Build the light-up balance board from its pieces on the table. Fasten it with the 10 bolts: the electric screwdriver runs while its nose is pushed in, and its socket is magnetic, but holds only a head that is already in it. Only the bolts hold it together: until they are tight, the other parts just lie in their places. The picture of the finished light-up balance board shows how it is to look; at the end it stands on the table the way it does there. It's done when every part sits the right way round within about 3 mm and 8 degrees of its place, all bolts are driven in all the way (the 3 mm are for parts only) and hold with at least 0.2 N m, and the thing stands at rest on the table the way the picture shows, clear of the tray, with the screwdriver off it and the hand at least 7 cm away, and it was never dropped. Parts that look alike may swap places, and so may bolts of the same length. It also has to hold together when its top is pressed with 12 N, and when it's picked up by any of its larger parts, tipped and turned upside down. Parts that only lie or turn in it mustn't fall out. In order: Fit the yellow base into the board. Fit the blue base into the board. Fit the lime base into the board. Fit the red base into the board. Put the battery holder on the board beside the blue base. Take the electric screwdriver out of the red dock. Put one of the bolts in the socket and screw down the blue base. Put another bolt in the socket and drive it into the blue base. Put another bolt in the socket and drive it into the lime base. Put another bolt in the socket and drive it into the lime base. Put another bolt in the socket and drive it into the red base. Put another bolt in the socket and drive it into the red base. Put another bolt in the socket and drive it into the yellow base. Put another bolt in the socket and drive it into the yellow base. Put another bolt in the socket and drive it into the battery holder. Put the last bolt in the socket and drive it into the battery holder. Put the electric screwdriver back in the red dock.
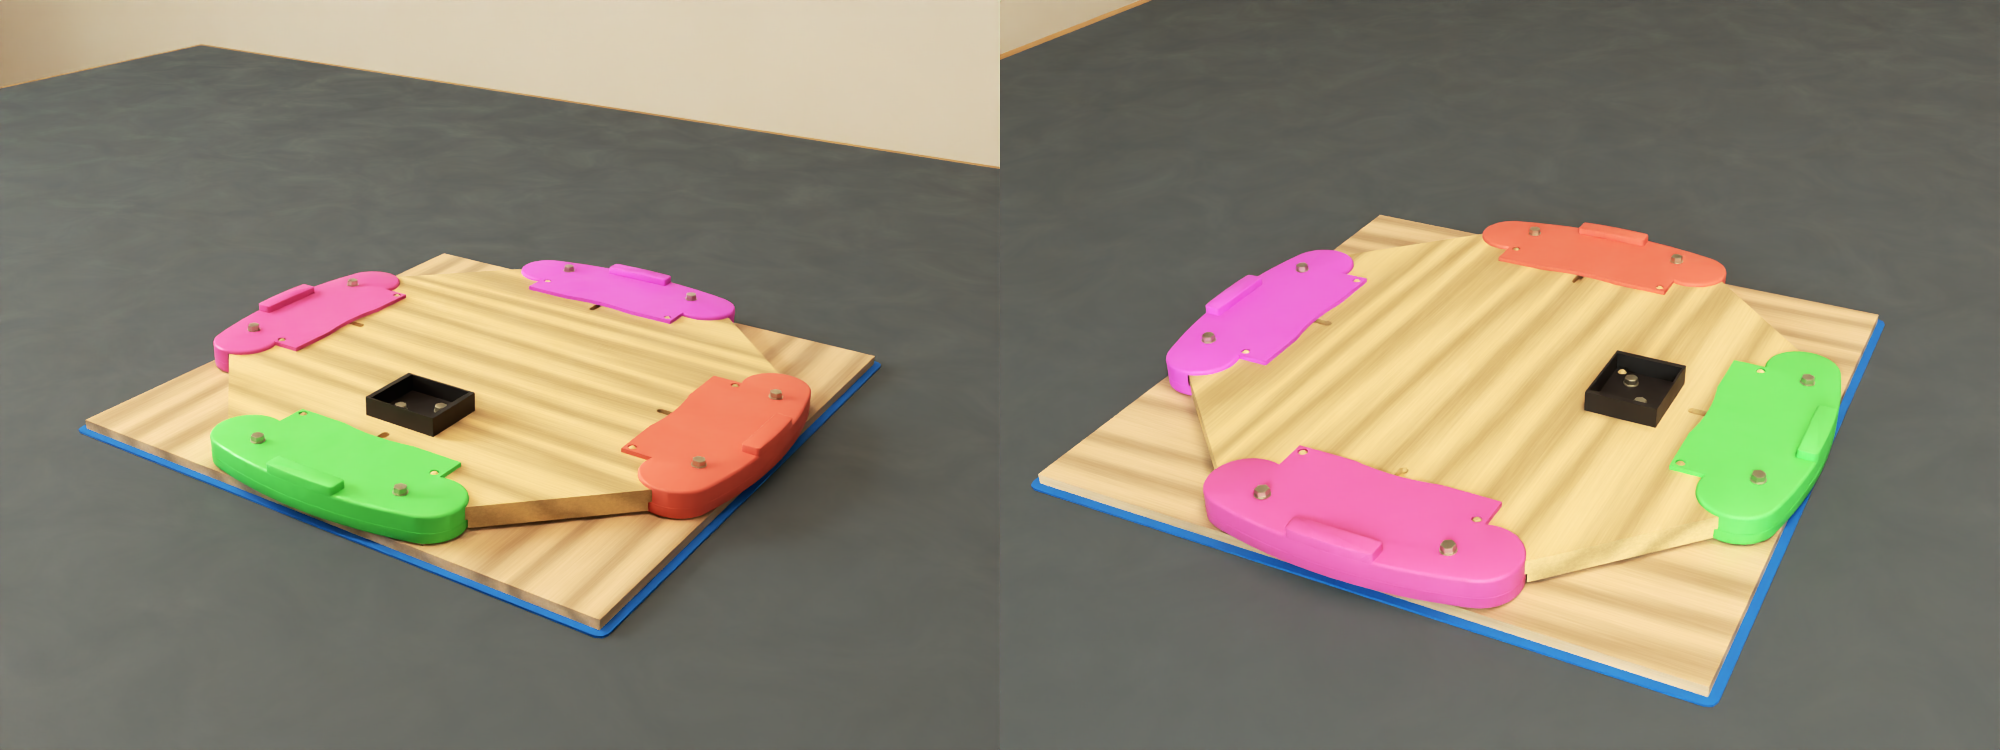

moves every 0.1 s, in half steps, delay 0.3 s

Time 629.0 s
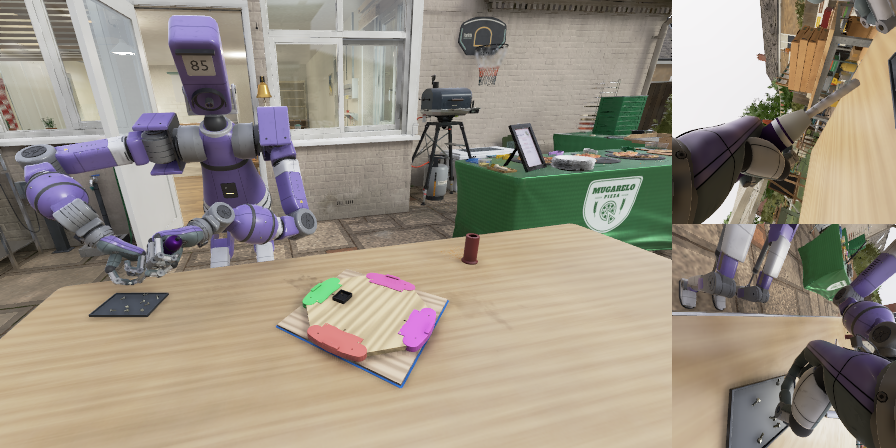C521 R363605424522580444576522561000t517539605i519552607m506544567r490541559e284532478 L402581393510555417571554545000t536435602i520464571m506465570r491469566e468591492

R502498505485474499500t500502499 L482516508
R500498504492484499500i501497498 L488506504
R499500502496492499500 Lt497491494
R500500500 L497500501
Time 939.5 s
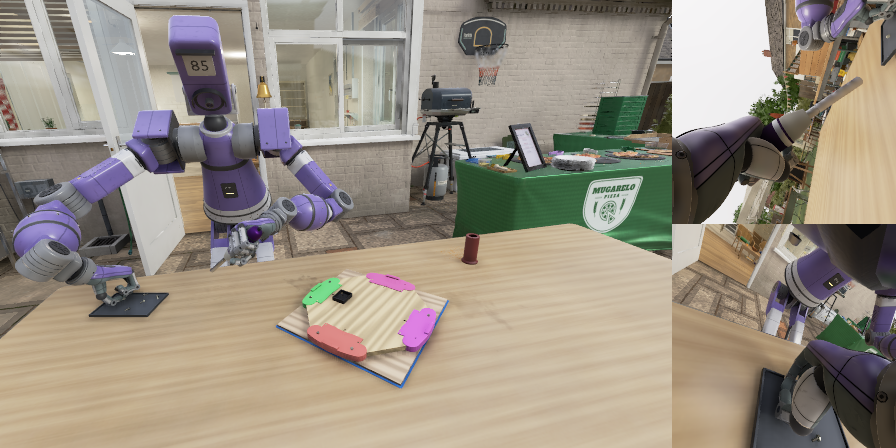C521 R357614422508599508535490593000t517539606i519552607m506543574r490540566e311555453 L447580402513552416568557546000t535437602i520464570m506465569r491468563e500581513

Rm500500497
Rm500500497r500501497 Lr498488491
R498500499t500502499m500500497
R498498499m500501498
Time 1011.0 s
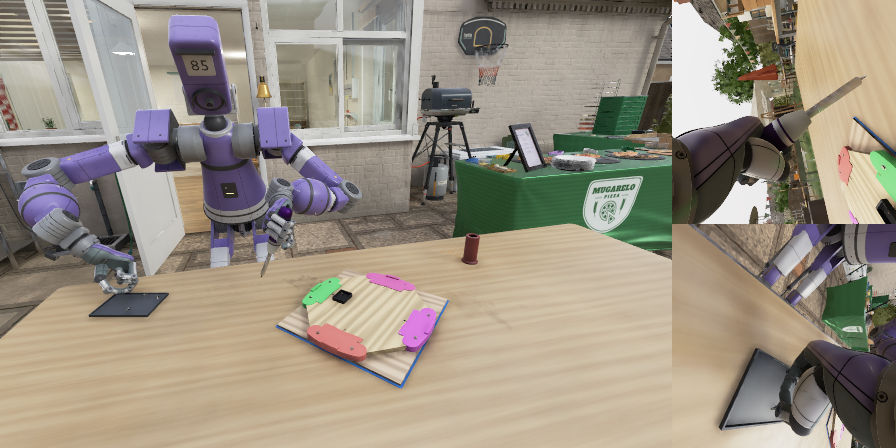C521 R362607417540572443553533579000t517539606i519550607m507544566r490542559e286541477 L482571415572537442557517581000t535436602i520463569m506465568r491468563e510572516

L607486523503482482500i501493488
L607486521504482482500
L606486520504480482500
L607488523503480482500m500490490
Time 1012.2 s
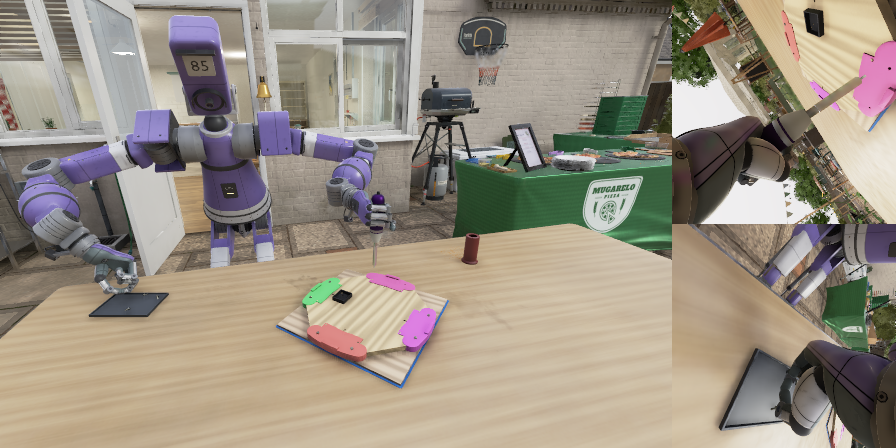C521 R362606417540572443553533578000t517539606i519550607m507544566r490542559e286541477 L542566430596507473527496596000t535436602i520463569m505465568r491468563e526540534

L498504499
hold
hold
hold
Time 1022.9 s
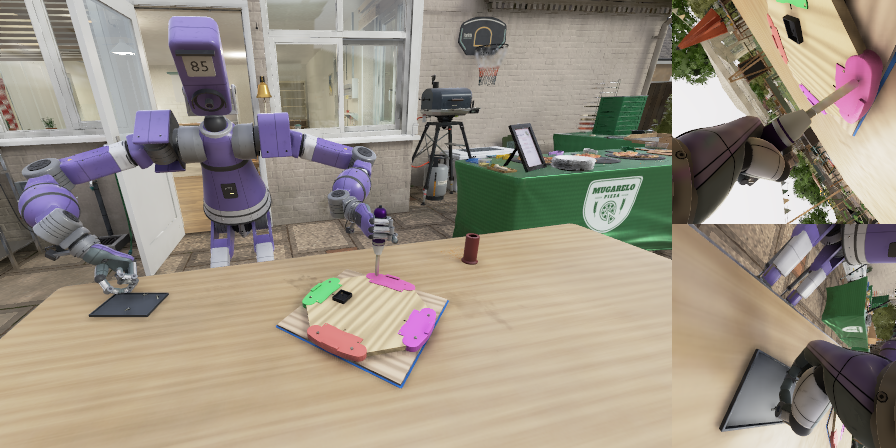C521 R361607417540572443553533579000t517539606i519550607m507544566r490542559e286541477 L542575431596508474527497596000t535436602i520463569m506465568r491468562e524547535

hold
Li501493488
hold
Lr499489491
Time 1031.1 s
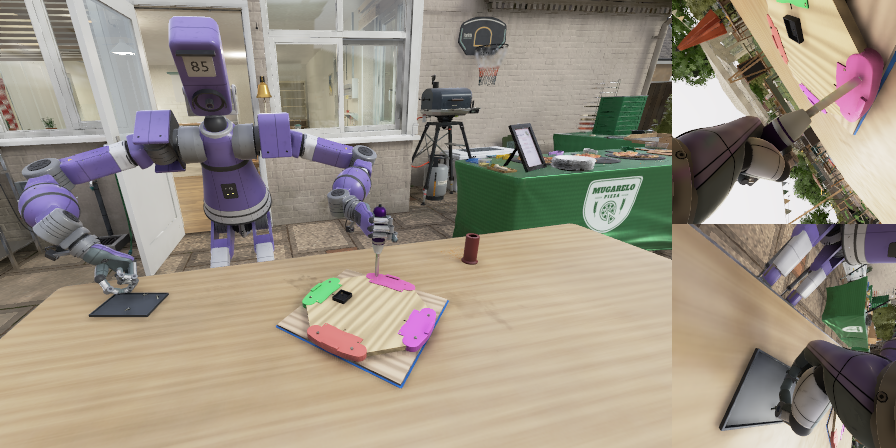C521 R362607417540572443553533579000t517539606i519550607m507544566r490542559e286541477 L542572431596507474527496596000t535436602i520463569m506465568r491468562e525545535

R522500482526472529500r500499505 L430492482497518520500
R529500479535462539500m500500502 L413502476497522525500
R533498476539458544500t500499500m500501502 L411506475496522526500
R535498475540456547500 L405510473496524528500
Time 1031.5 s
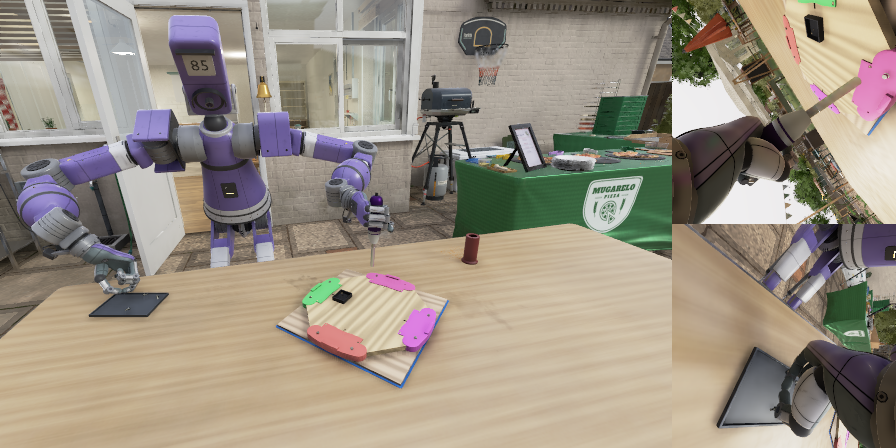C521 R363606416539576449546532583000t518537606i519555608m507542570r490541564e289542473 L538566430595511470531498595000t535436602i520463569m505464568r491468562e526542535

R537500475539456544500 L402512472496528528500
R533506480535462539500m499501501e630498421 L399514473496528528500e488538481
R524512488525472531500e601490446 L402512476496528528500
R511514493513484518500 L402510476496526528500
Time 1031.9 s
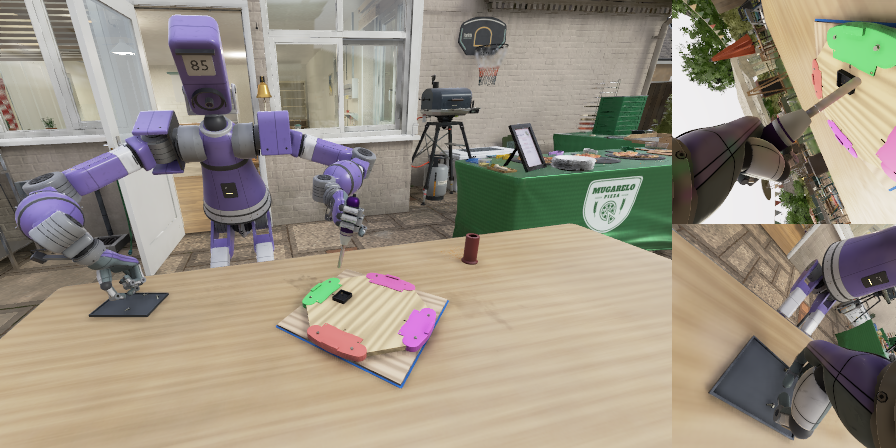C521 R369607412521597485508514599001t517534607i518559608m507543573r490540566e317548446 L516569423584527453547509588000t535436602i520463569m505464568r491468562e523552532

R503510497504494508500m500500501e526492488 L404510477496526528500
L404512477496526528500
L402514476498528529500r498489492
L408516476498526527500m500490490
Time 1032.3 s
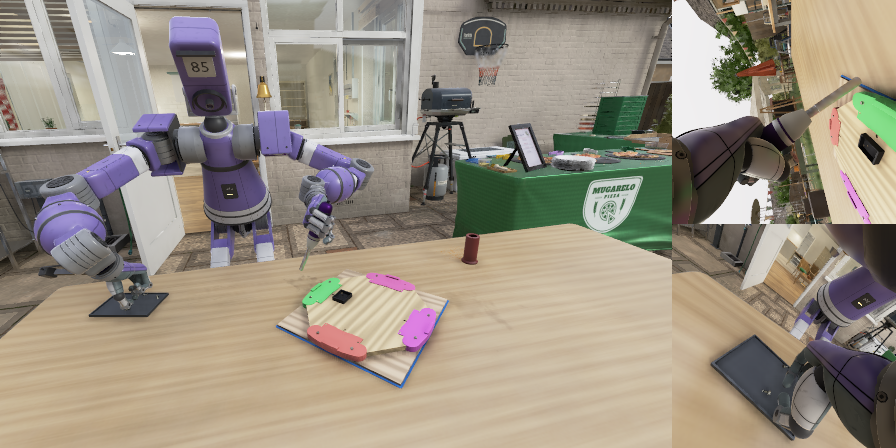C521 R372609411505600502490499600002t517534607i518559608m506543574r490540566e331547439 L496572417567540437559522578000t535436602i520463569m505464568r491468562e519561527

L409514474496526528500
L405516473496526528500r499489491
L404514472496526528500
L409514474496526526500
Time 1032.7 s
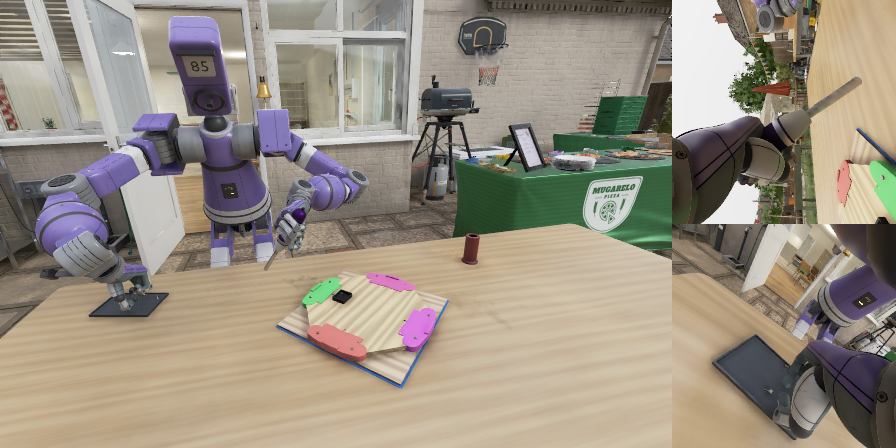C521 R372610411505600502490499600002t517534607i518559608m506543574r490540566e331546439 L475575411546549426567536565000t535436602i520463569m505464568r490467563e513570521

L419512478497524525500
L438508483499518519500
L457506488500512513500
Lm501489491
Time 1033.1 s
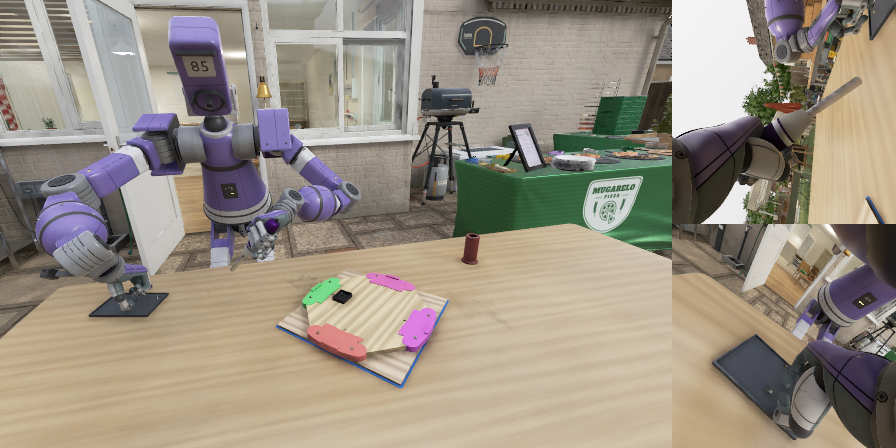C521 R372610411505600502490499600002t517534607i518559608m506543574r490540566e331546439 L455578405522552418569551551000t535436602i520463569m505465568r490468563e505578514

L494500500
Lr500489491
hold
hold
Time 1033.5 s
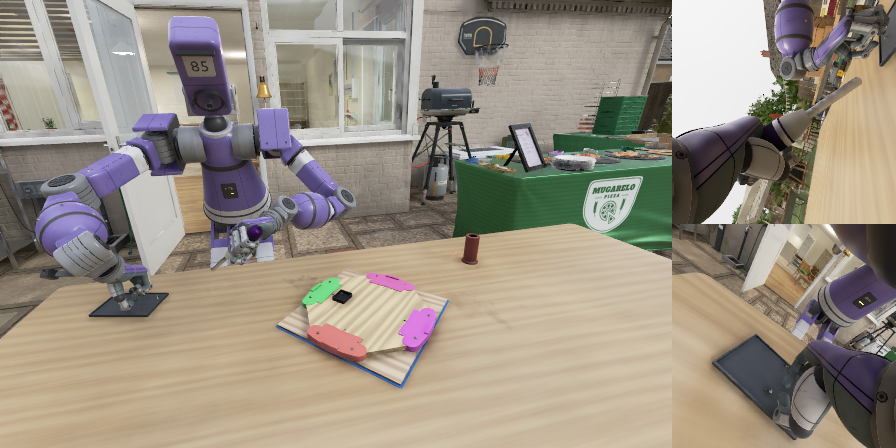C521 R372610411505600502490499600002t517534607i518559608m506543574r490540566e331546439 L447579402513553416569556546000t535436602i520463569m506465568r490468563e503580512

hold
Lm500489491
L500498500502500501500
hold
Lm499489491
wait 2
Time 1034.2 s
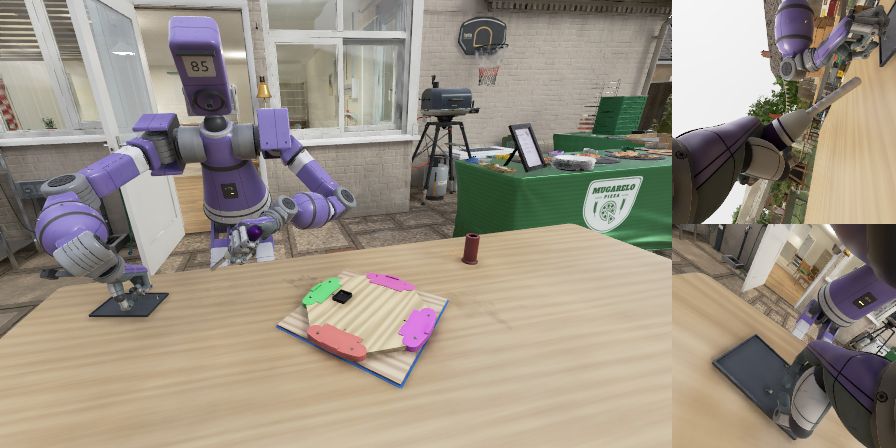C521 R372610411505600502490499600002t517534607i518559608m506543574r490540566e331546439 L447579402513553416569556546000t535436602i520463569m505464568r491468562e503580512

Lr499489492
hold
hold
hold
hold
Lm500490490
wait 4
Lr498489491
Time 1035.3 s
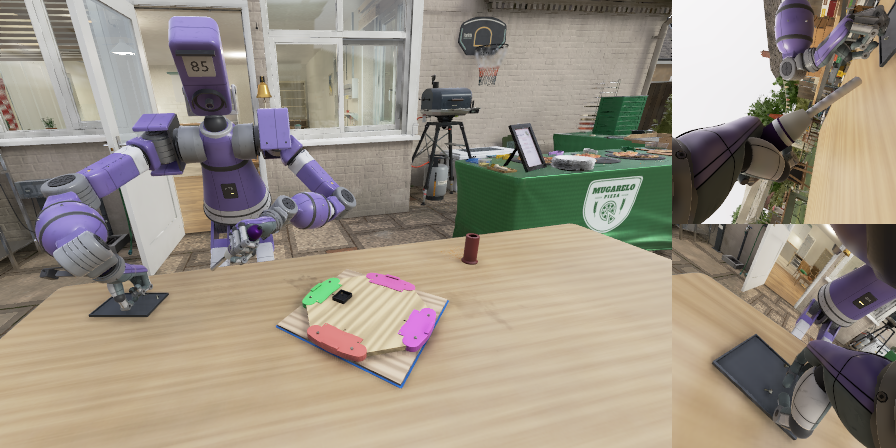C521 R372610411505600502490499600002t517534607i518559608m506543574r490540566e331546439 L447579402513553416569556546000t535436602i520463569m505465568r490468563e503580512

hold
hold
Lr499489491
hold
hold
hold
hold
hold
Lr500489491
hold
Lm501489491
hold
hold
Lm500489491
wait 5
R498502499 Lr499489492
R494504500 Lm499489491
R489506500
R483506500
R481508499
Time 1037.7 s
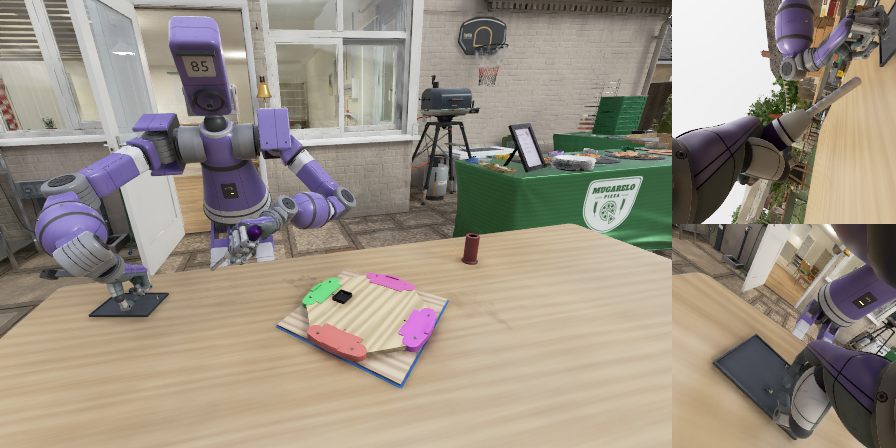C521 R372610411505600502490499600002t517534607i518559608m506543574r490540566e331546439 L447579402513553416569556546000t535436602i520463569m506464568r491468563e503580512

R484512498500502500500
R491512496
R496508499
hold
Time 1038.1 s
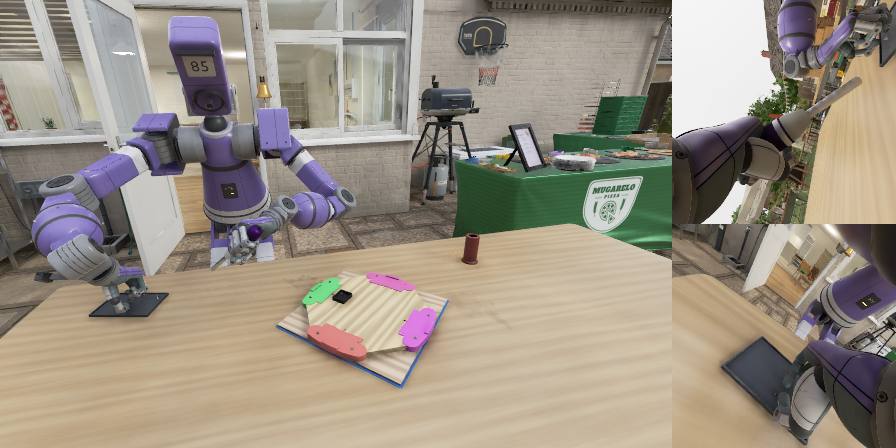C521 R368612410505600502491499600002t517534607i518559608m506543574r490540566e329547440 L447579402513553416569556546000t535436602i520463569m505464568r491467563e503580512

hold
Lr498489491
hold
Lm500489491
Lr499489491
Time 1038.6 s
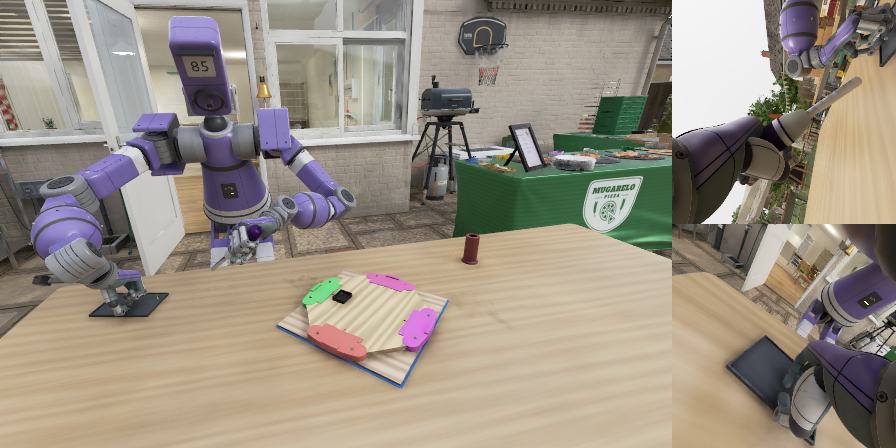C521 R368613410505600502491499600002t517534607i518559608m506543574r490540566e329547440 L447579402513553416569556546000t535436602i520463569m505464568r490467563e503580512

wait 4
R500502500 Lm501490490r500489491
R502506501
R502506501
R500506500
hold
Lm500489491
L500500500
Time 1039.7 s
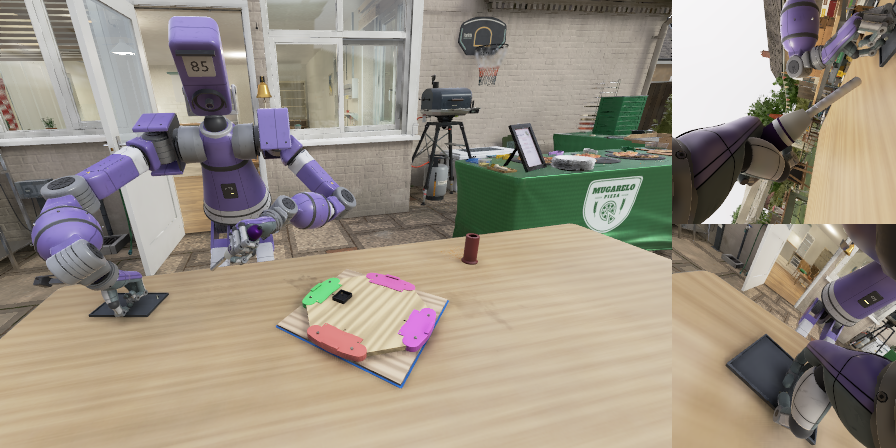C521 R368614410505600502491499600001t517535606i518559608m506543574r490540566e330548440 L447579402513553416569556546000t535436602i520463569m506465568r491468562e503580512

R499502502502500501500
Lr499489491
hold
Lm499489491
Rt500499501e505528510 Li501492489
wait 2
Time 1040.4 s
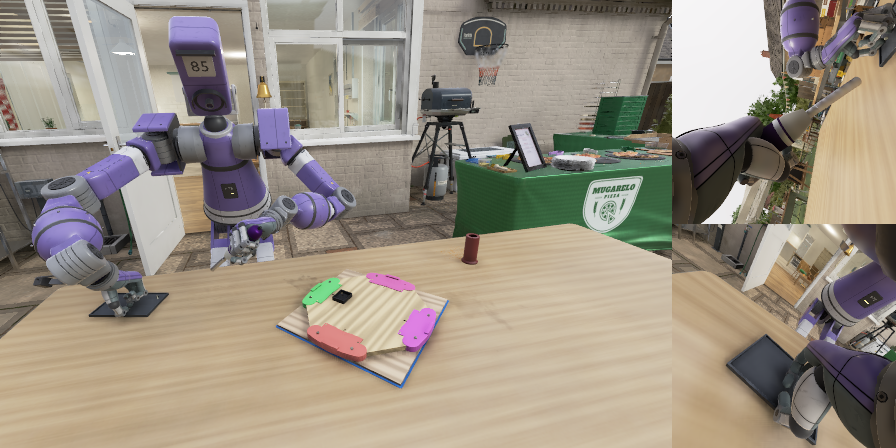C521 R368614410505600502491498600001t517535606i518559608m506543574r490540566e330548440 L447579402513553416569556546000t535436602i520463569m506464568r491468562e503580512

hold
hold
hold
Ri500499500
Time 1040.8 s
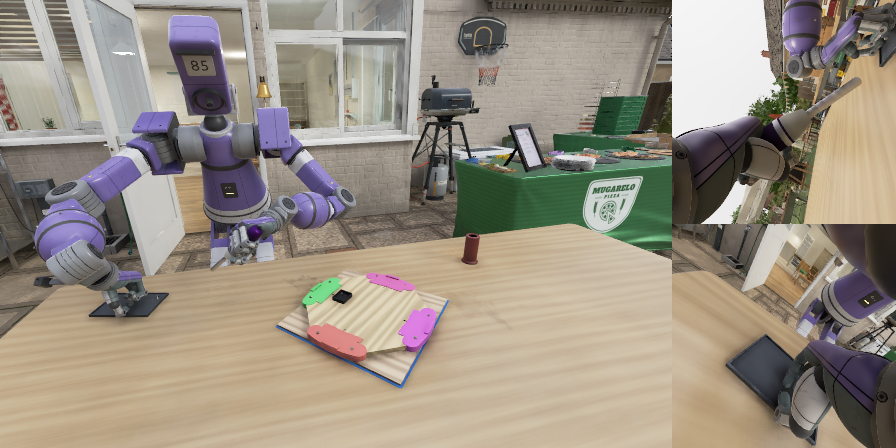C521 R368614410505600502491498600001t517535606i518559608m506543574r490540566e331551441 L447579402513553416569556546000t535436602i520463569m505464568r491468562e503579512

Rt500504500i500495500
R498504499
Ri500495500e500492496
Rt500502500i500495500 Lm500489491
Rt500499499i500498499m500500499
Rt501501499i501497499m500500497r500500497
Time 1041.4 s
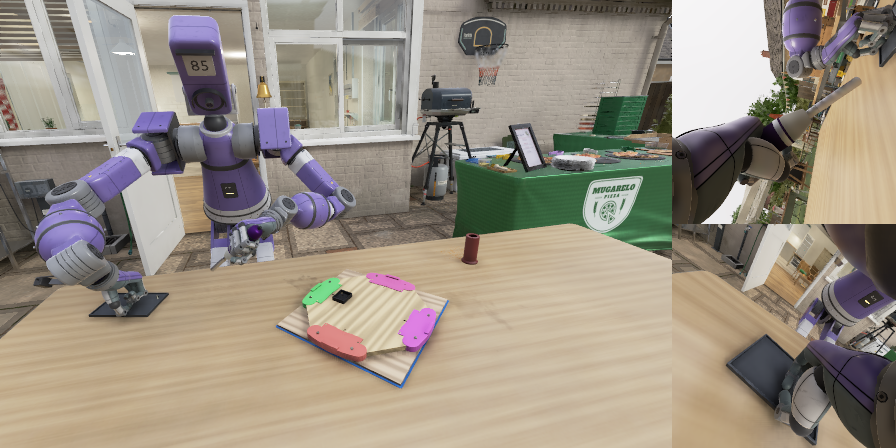C521 R368614410505600502491498600000t517538606i519555608m506543574r490540566e331551441 L447579402513553416569556546000t535436602i520463569m505464568r491468562e503579512

Rt501502499i501497499
Rm500500497r500500497 Lr498489492
Rm500500497r500500497
R499498497i500498499m500500497r500500497
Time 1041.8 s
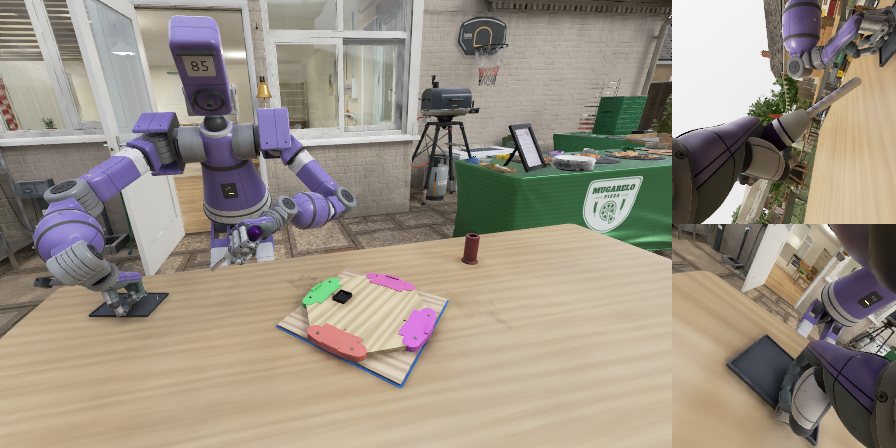C521 R368614410504600502491498600000t517539605i519552607m506543572r490540565e330550441 L447579402513553416569556546000t535436602i520463569m505464568r491468562e503580512

R499496497t500502499m500500497 Lr499489491
R500494500i500497499r500501498
R499494502m500501498 Lm501490490
hold
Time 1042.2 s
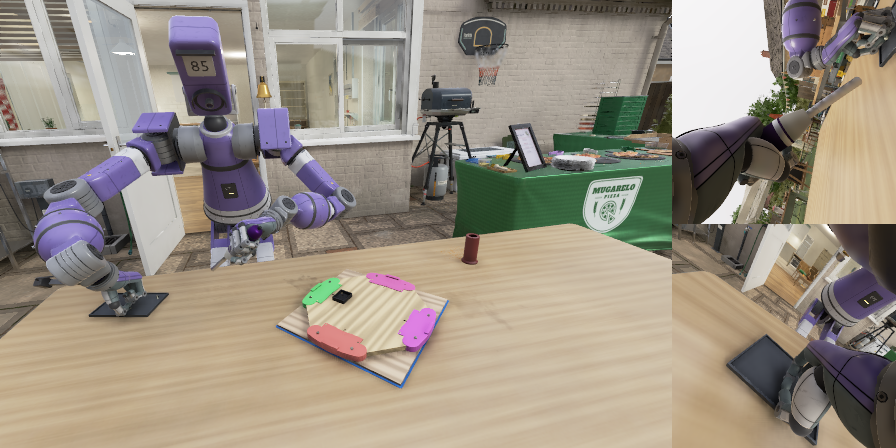C521 R368614410504600502491498600000t518539606i520552607m506543569r490540561e330550441 L447579402513553416569556546000t535436602i520463569m505464568r490467563e503580512

Rt500503499r500501499
hold
hold
Lr500489491
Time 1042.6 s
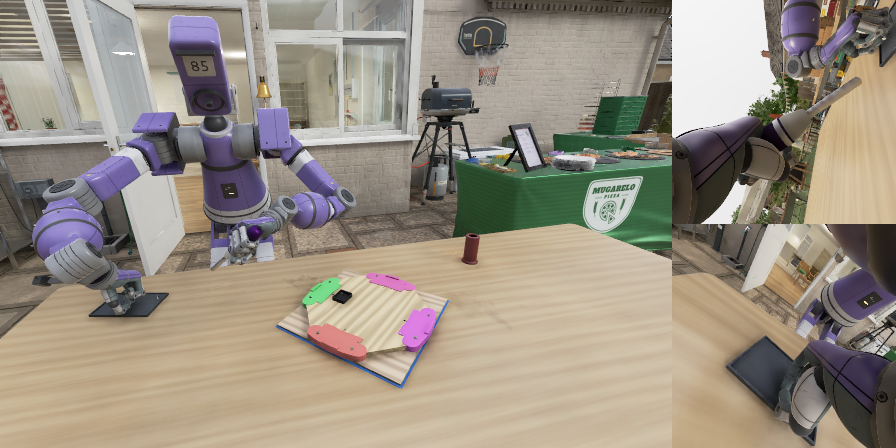C521 R368613410504600502491498600000t518539606i519551608m506544566r490541559e330550441 L447579402513553416569556546000t535436602i520463569m506464568r490468563e503580512

hold
Lm500489490
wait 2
Lm499489491r499489491
hold
R500496500 L490498498
R500492500497502497500e489490500 L474498495e487506482
R497486503491508490500i501497498 L449500487i501493488
R493482508485516482500 L428500481
R489484513476526472500 L413500482
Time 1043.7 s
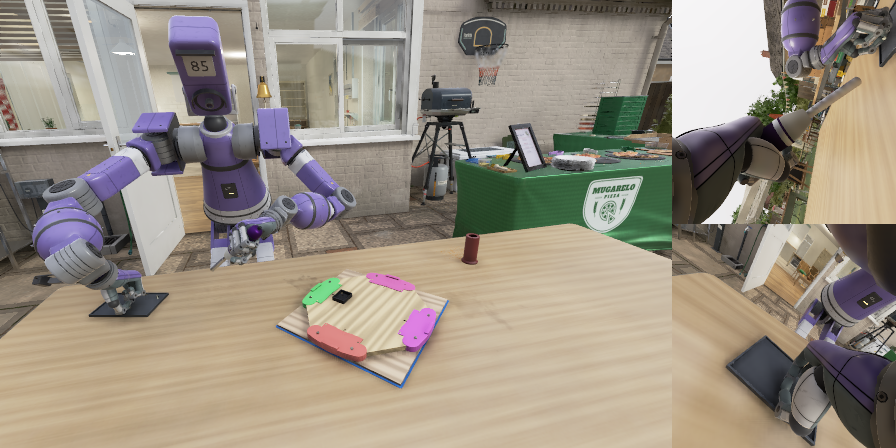C521 R368613410505600502491498600000t518539606i519552608m506544566r490542559e329549441 L446579402513553416569556546000t535436602i520463569m505464568r491468562e501580511

R487486518469534463500 L406498484
R484488520466536459500 L406498484502500501500
R486488520466536459500 L404500483
R487490518468534460500 L408502483e422516462
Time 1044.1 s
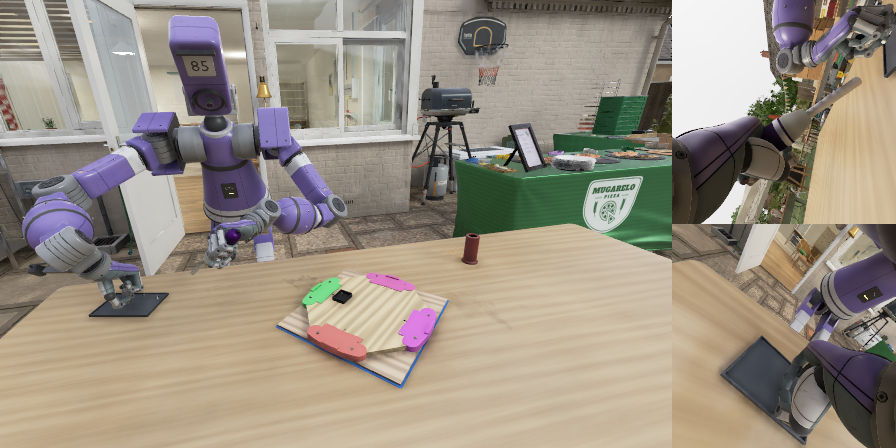C521 R367610411519597487506512599000t518539606i520552608m506544566r490542559e312548449 L431580398513553416569556546000t535436602i520463569m505464568r491468562e489587502

R487492517468534460500 L410504483
R491492514472528466500 L421508489
R491494512478522473500 L427516496m500490490
R495496509487514482500 L443524504
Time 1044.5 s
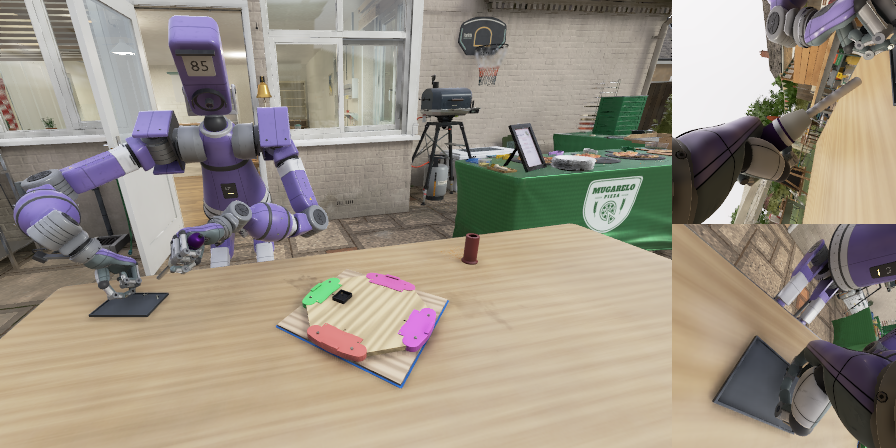C521 R365607414537583459535529589000t518539606i520552608m506544566r490542559e293545467 L412580394513553416569556546000t535436602i520463569m505464568r491468562e472591494

L454528508
Rt500502499 L469524510r498489492
R500502500498500499500 L480514507
L490508505
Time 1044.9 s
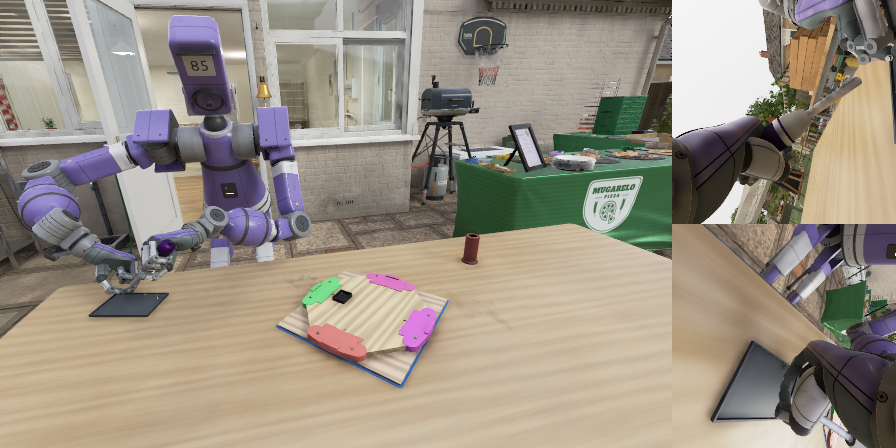C521 R364605416543570443552533579000t518539606i520552608m506544566r490542559e287542476 L398584393513553416569556546000t535436602i520463569m505465568r491468562e460594494

R500500500500500500500
R500498500 L499500502m501489491
R502500501
R499500502 Lr500489491
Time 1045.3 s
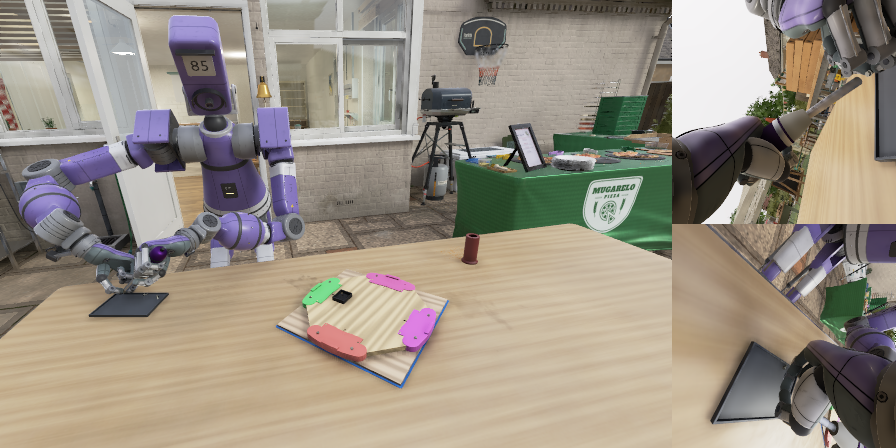C521 R364605416543569442552533578000t518539606i520551608m506544566r490542559e287542476 L394588395513553416569556546000t535436602i520463569m505465568r490468562e457595496

hold
R500498500 Li501492489m500489491
hold
hold
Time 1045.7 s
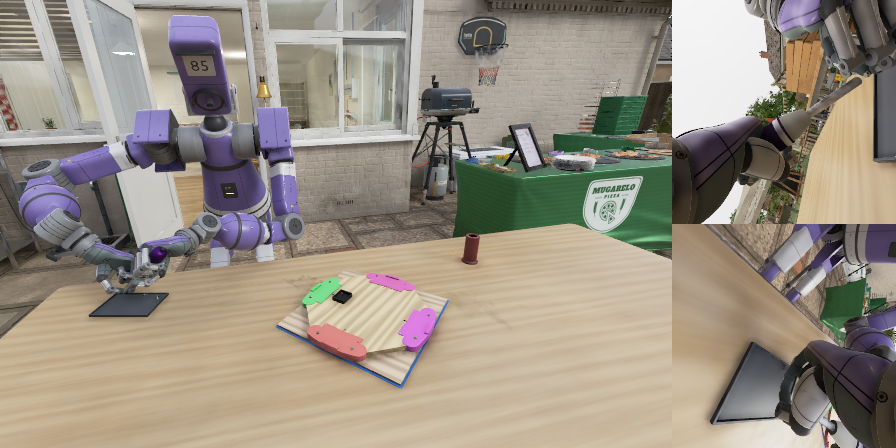C521 R364605416543569442552533579000t518539606i520551608m506544566r490542559e287542476 L394588395513553416569556546000t535436602i520463569m506464568r491468562e457595496

hold
Lr499489492
hold
hold
Lm499489491
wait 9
Lm500489491
hold
Li501493489
hold
hold
hold
Lm501490491r498489491
hold
hold
Lr499489491
Rt501502499
hold
hold
Lm500490491
Rt500502499i500497498
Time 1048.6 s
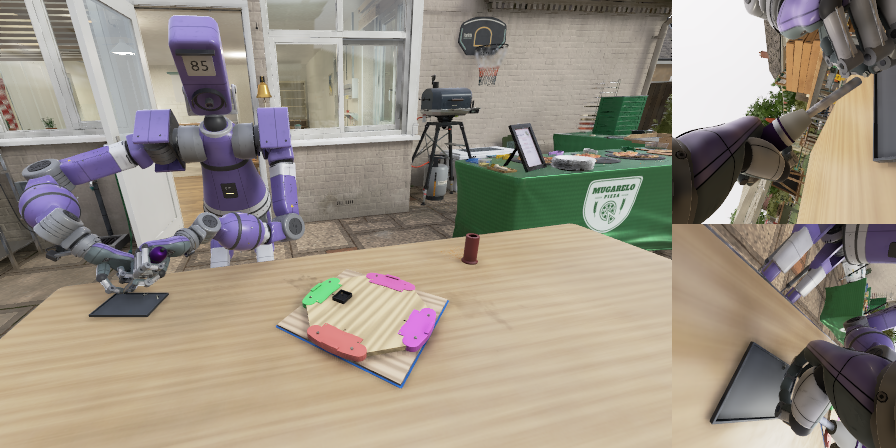C521 R364605416543569442552533579000t518539606i520551608m506544566r490542559e287542476 L394588395513553416569556546000t535436602i520463569m506464568r490468562e457595496

hold
hold
Lm499489491
hold
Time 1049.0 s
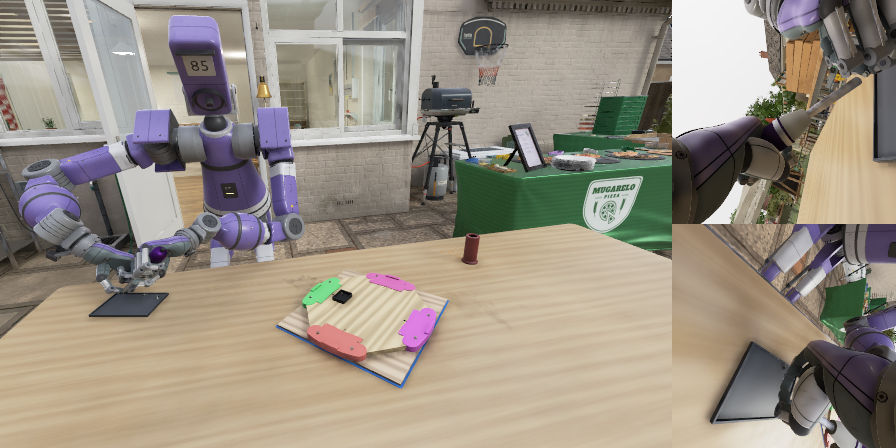C521 R364605416543569442552533579000t518539606i520551608m506544566r490542559e287542476 L394588395513553416569556546000t535436602i520463569m506464568r490468562e457595496

R500502500 Lr500489491
hold
R500500500
hold
hold
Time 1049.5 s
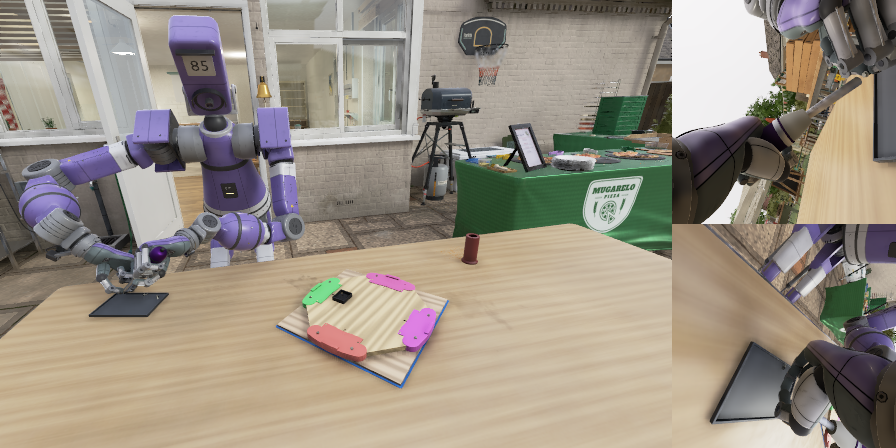C521 R364605416543569442552533579000t518539606i519551608m506544566r490542559e287542476 L394588395513553416569556546000t535436602i520463569m505464568r491468562e457595496

Lr499489491
hold
Lm500490491
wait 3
R500498500
R503496499 Lm501490490
R505494498
R505494498
R504494500
R504496500 Lm500489491
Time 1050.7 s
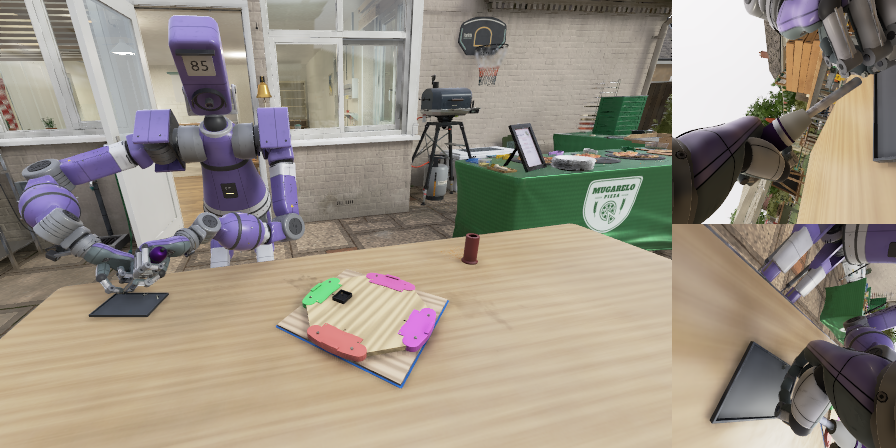C521 R364605416543569442553533579000t518539606i519551608m506544566r490542559e287542476 L394588395513553416569556546000t535436602i520463569m505464568r491468562e457595496

R504496500
hold
R503498499
hold
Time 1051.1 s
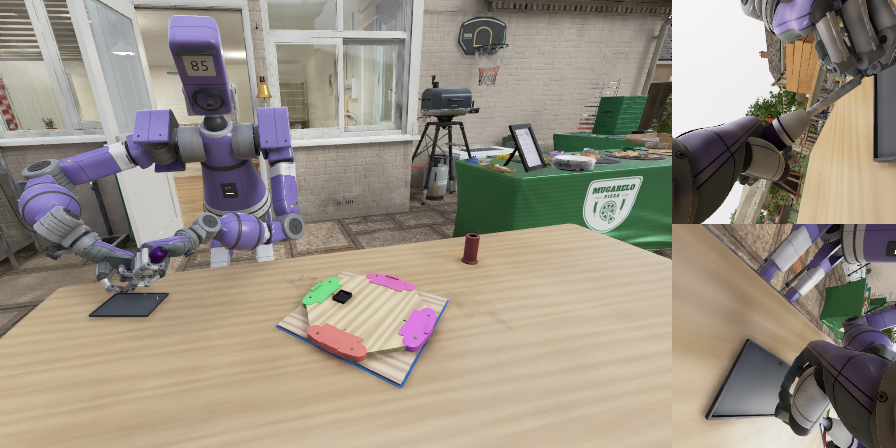C521 R365604415543569442552533579000t518539606i519551608m506544566r490542559e287542475 L394588395513553416569556546000t535436602i520463569m506464568r491468562e457595496

R503498499
R503498499 Lm499489491
R503498499
R503496499501500503500
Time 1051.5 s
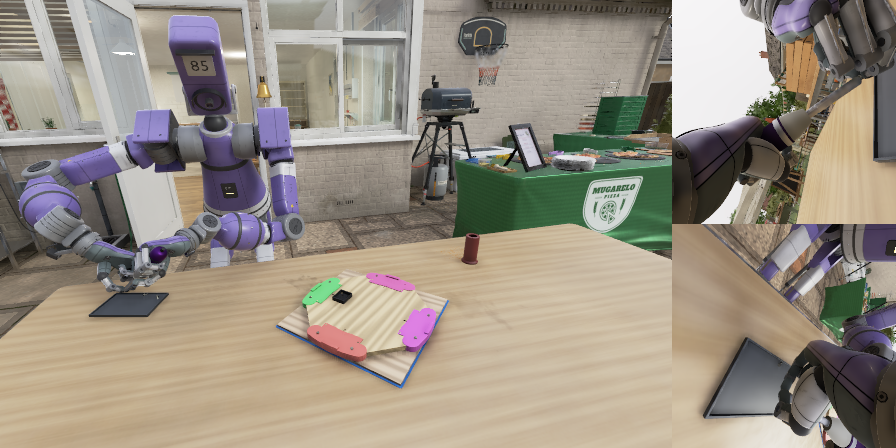C521 R366604415543569442552533579000t518539606i519551608m506544566r490542559e287542475 L394588395512553416569556546000t535436602i520463569m506464568r491468562e457595496

R503496499503502503500t499502499
R502498501503502503500 Lr498489492
R500500500501502503500
R500500500501500503500
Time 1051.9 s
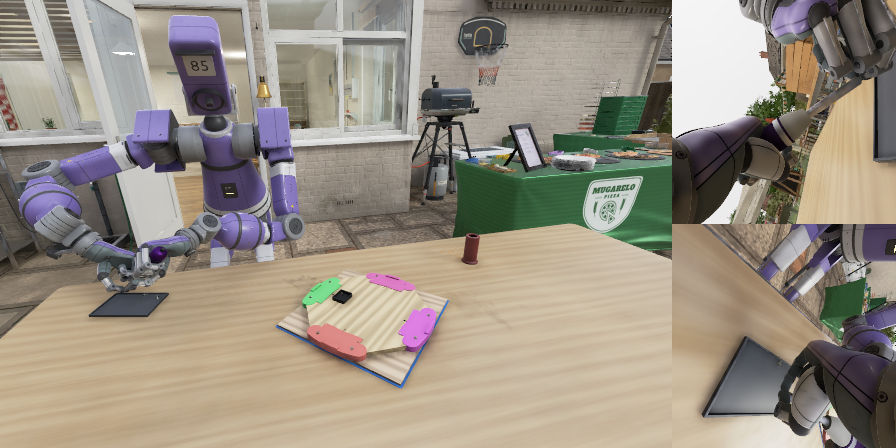C521 R366603415542570443552533579000t518539606i519551608m506544566r490542559e288542474 L394587395512554416569556546000t535436602i520463569m505464568r491468562e457595496

R500500500497504503500 L501500503504496500500
R502500501487514506500 L505504504514488497500r499489491
R501502503478522509500 L505504508524480492500i501493488
R501502503473524509500i501497497 L507502511529476492500
